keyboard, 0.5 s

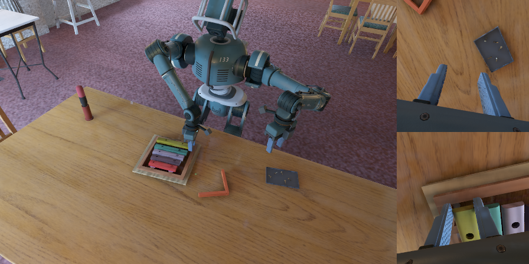R -7 906 892, 0 100 0, -27 0 -96, 31. L 311 690 685, -1 100 0, 83 0 56, 46. Base. Camera 1718, 2 67 74, 100 -3 0

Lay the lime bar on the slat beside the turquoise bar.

R> a1 f8 x31
